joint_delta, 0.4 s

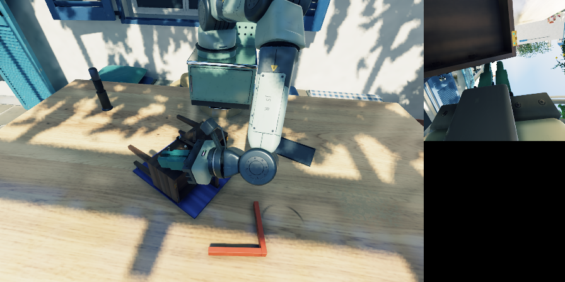R joints -27 73 -17 78 -47 80 -35, 498 -91 146, -16 -95 -25, 99 -16 -2, 10. Camera 816 61 502, -74 -9 -66, -14 99 1

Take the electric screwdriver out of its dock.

R538410516581528440496504
